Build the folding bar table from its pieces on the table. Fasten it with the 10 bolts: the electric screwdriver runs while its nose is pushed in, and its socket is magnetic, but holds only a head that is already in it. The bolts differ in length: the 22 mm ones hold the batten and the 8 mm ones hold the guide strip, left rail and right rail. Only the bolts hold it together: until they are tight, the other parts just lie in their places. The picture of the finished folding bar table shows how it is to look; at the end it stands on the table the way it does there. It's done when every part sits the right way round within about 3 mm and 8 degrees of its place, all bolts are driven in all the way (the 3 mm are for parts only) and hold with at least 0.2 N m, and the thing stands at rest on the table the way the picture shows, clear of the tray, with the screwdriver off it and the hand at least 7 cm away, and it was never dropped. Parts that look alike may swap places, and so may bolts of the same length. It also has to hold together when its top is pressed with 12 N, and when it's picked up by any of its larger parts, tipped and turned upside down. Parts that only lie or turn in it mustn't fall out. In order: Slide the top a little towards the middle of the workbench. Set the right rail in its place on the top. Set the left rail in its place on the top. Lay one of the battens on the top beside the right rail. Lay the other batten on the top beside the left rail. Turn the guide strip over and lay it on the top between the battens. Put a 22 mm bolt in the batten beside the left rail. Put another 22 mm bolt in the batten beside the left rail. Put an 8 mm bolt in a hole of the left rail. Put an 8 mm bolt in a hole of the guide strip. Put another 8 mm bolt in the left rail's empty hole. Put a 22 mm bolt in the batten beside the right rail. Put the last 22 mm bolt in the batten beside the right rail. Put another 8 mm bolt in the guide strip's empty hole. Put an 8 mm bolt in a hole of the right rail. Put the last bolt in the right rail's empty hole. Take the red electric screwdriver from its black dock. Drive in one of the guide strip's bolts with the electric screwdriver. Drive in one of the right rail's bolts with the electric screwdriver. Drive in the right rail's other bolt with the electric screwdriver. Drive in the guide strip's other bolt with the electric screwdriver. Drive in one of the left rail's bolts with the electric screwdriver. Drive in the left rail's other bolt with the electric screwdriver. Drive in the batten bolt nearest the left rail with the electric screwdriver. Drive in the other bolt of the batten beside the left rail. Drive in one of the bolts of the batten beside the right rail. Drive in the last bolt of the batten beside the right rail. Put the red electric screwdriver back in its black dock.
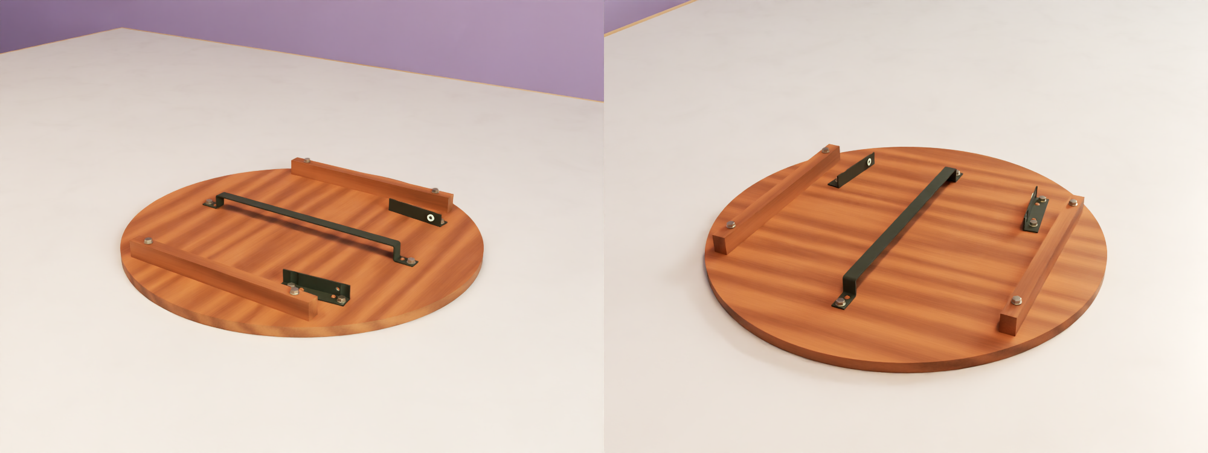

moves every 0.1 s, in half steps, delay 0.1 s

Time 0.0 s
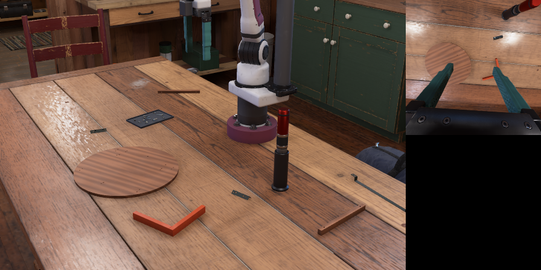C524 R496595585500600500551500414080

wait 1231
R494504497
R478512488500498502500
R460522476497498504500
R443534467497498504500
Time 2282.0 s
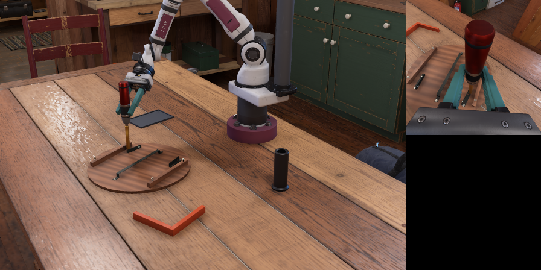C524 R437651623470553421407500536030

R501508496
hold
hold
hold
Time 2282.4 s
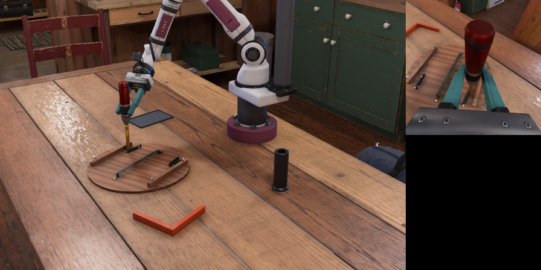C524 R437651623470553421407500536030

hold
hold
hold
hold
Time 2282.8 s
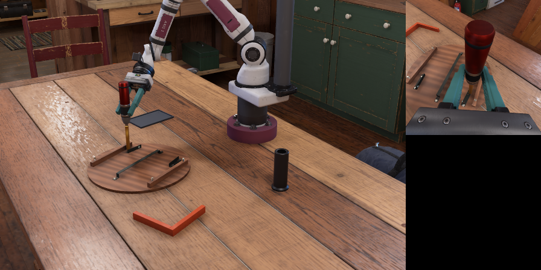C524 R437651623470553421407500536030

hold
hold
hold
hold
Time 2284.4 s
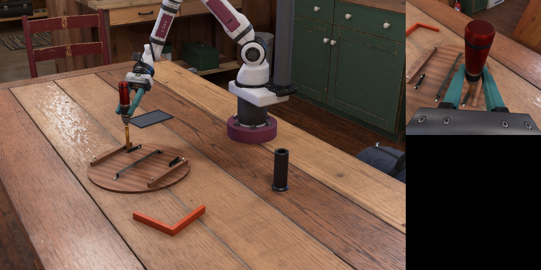C524 R437651623470553421407500536030

hold
hold
hold
hold
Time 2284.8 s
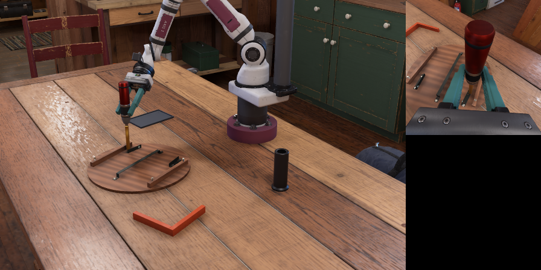C524 R437651623470553421407500536030

hold
hold
hold
hold
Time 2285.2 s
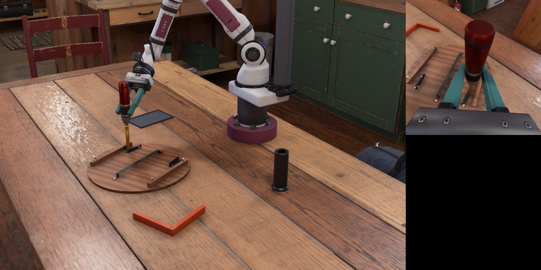C524 R437651623470553421407500536030

hold
hold
hold
hold
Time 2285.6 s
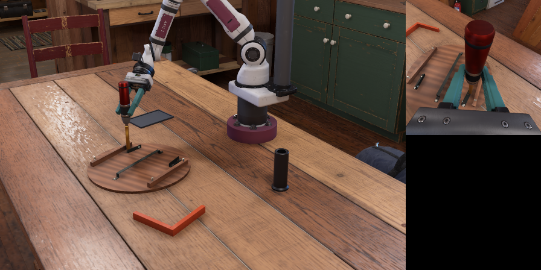C524 R437651623470553421407500536030

hold
hold
hold
hold
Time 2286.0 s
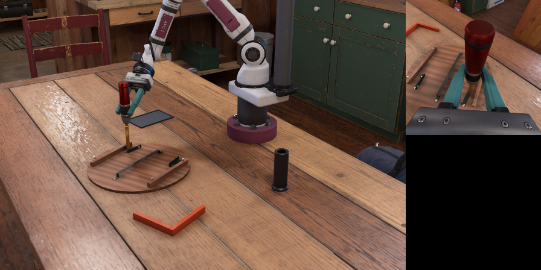C524 R437651623470553421407500536030

hold
hold
hold
hold
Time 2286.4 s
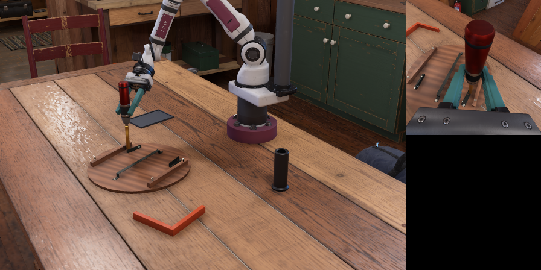C524 R437651623470553421407500536030

hold
hold
hold
hold
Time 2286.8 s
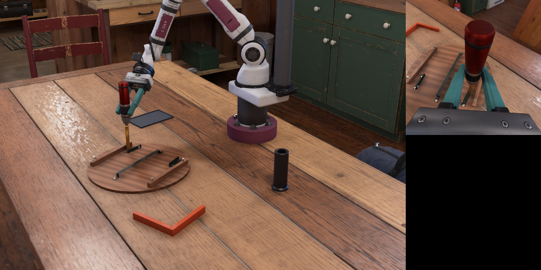C524 R437651623470553421407500536030

hold
hold
hold
hold
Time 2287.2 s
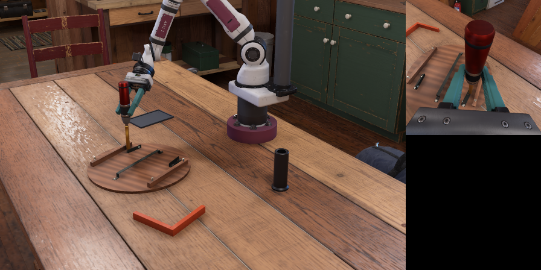C524 R437651623470553421407500536030

hold
hold
hold
hold
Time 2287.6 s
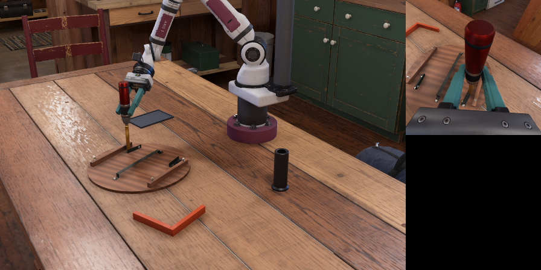C524 R437651623470553421407500536030

hold
hold
hold
hold
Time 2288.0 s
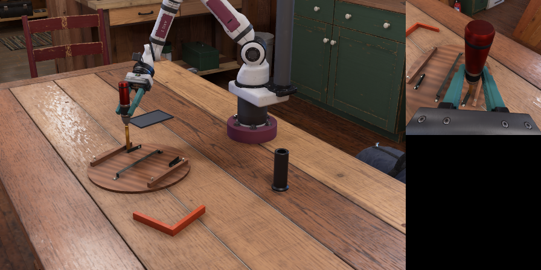C524 R437651623470553421407500536030

hold
hold
hold
hold
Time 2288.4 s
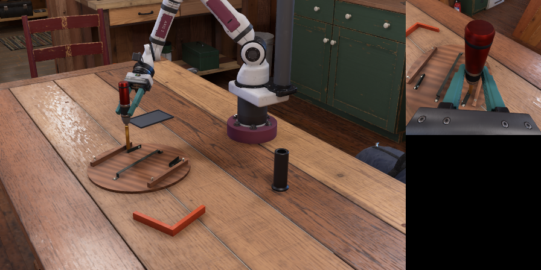C524 R437651623470553421407500536030

hold
hold
hold
hold
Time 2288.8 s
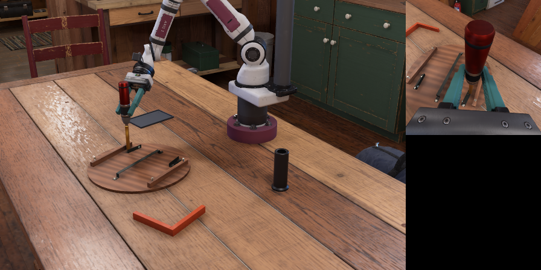C524 R437651623470553421407500536030

hold
hold
hold
hold
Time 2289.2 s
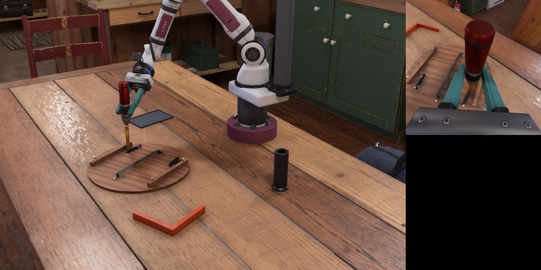C524 R437651623470553421407500536030

hold
hold
hold
hold
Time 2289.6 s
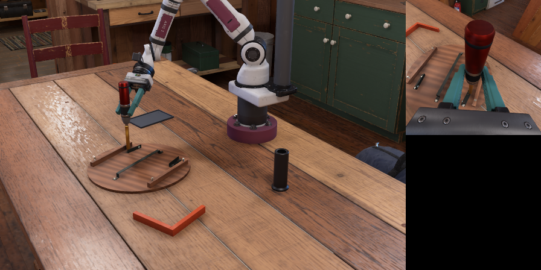C524 R437651623470553421407500536030

hold
hold
hold
hold
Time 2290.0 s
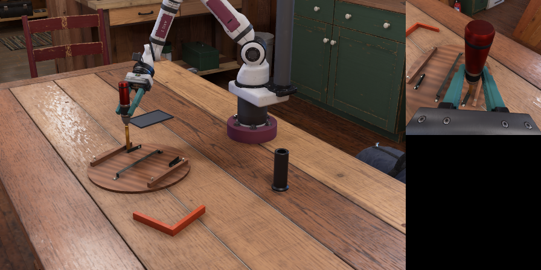C524 R437651623470553421407500536030

hold
hold
hold
hold
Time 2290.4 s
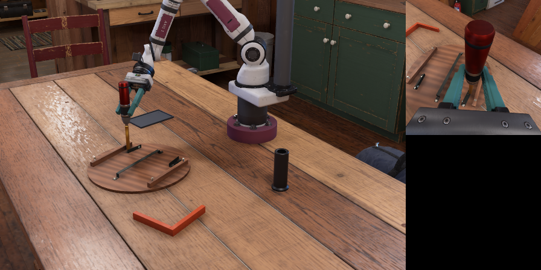C524 R437651623470553421407500536030

R503506496
R503502496
R500500498
R500498498
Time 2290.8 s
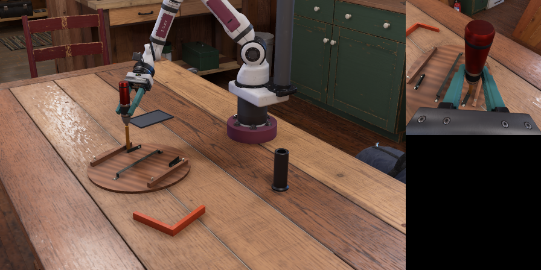C524 R437651623469553421407500536030

R502496498
R502496498
R500494498
R500492500
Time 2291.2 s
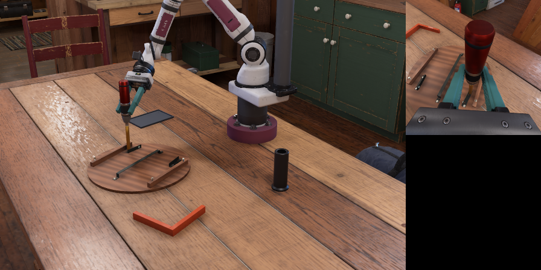C524 R437650623470553421407501536030

R500492500
hold
hold
hold
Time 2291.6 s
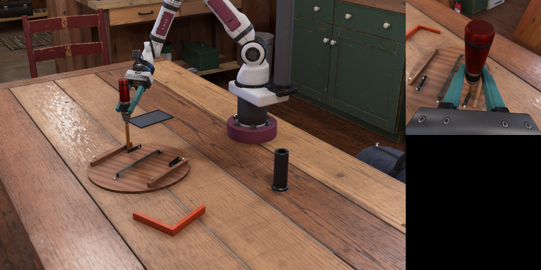C524 R437649623470553421407501536030

hold
hold
hold
hold
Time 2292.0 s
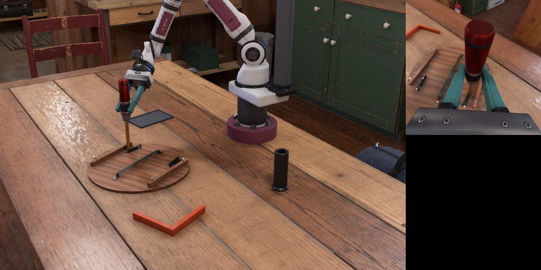C524 R437649623470553421407501536030

hold
hold
hold
hold
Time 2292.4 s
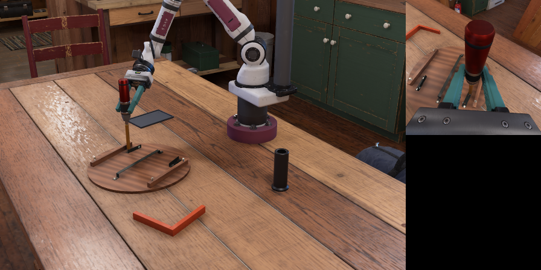C524 R437649623470553421407501536030

hold
hold
hold
hold
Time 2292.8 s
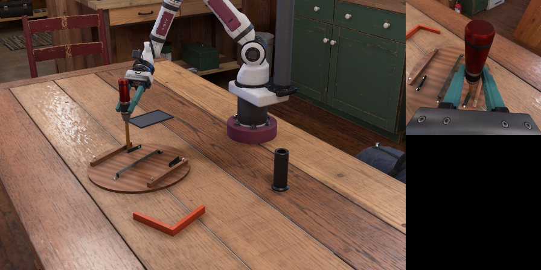C524 R437649623470553421407501536030

hold
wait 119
R500494500
R502482500
R500476498
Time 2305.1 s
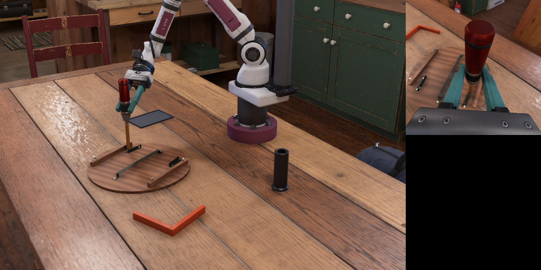C524 R437648623470553421407501536030

R499480494502498498500
R497486491502496498500
hold
hold
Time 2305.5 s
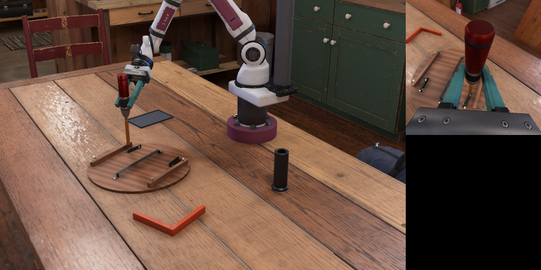C524 R437644622471554421406501535030

hold
hold
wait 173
R501508504500498500500
R501518506
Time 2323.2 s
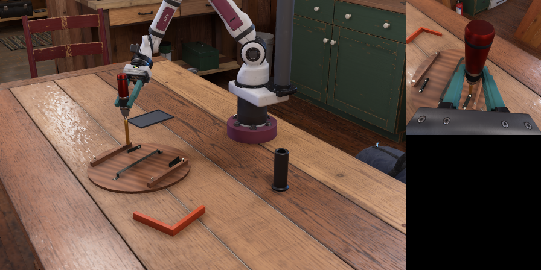C524 R437644622472554421406501534030

R501520504500498500500
R500516502500498500500
R500510502
hold
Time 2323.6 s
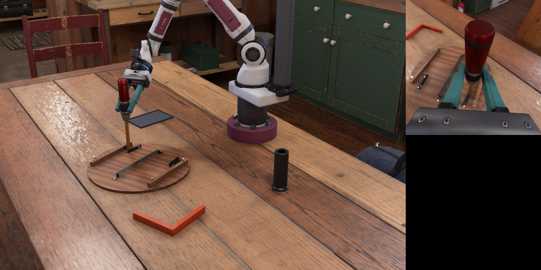C524 R437649622473554420405501533030

hold
hold
hold
hold
hold
R500498500
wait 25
R500500500
R500504500
R500506500
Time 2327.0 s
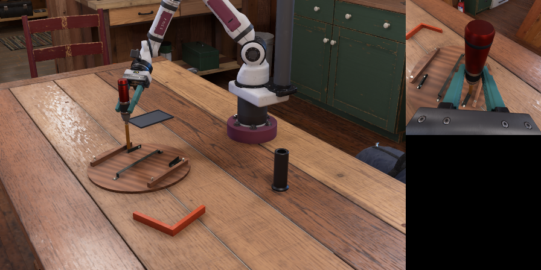C524 R437649622473554420405501533030

R502504502
R502504502
R500506500
R500508500
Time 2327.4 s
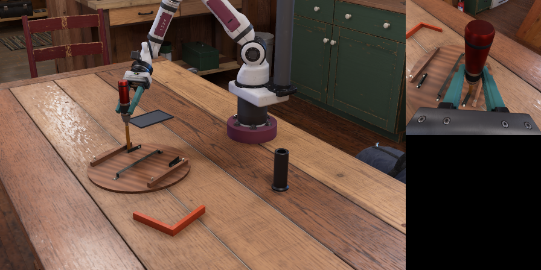C524 R437650623473554420406501533030

R500508500
R500508498
R500510498
hold
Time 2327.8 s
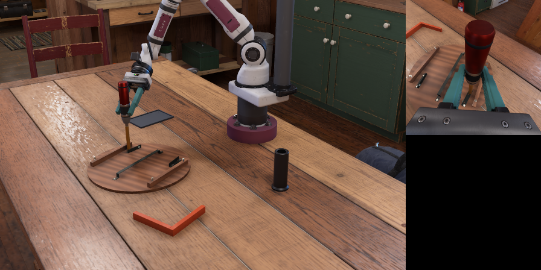C524 R437651623473554420406501533030

R502506498
hold
R500506498
hold
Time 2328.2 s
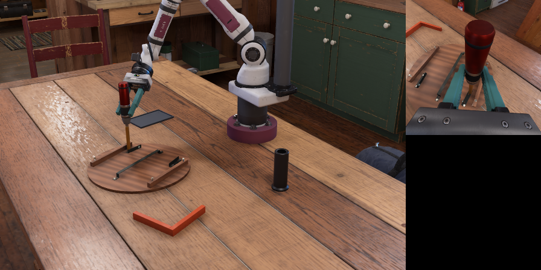C524 R437651623473554420406501533030

hold
hold
hold
hold
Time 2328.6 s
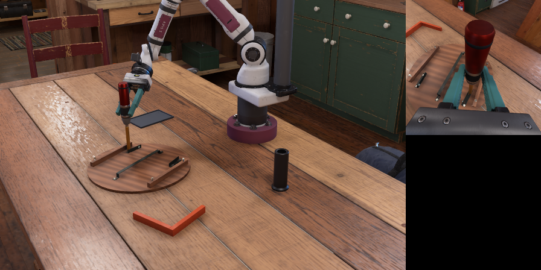C524 R437651623473554420405501533030

hold
hold
hold
hold
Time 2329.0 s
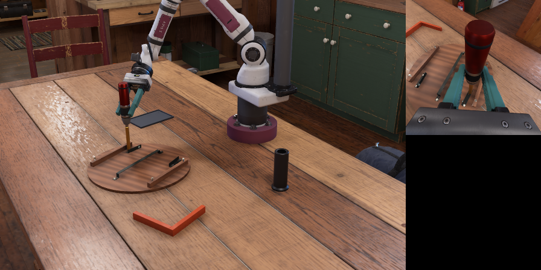C524 R437651622473554420405501533030

hold
hold
hold
hold
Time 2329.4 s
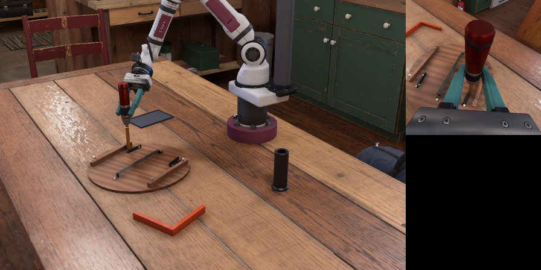C524 R437652622473554420405501533030

hold
hold
hold
hold
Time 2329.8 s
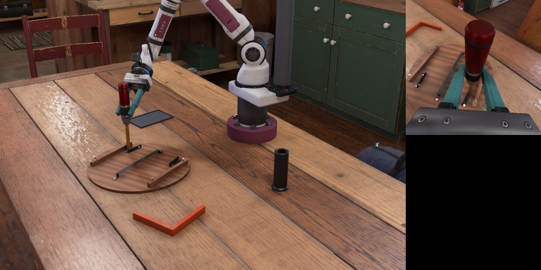C524 R437652622473554420405501533030

hold
hold
hold
hold
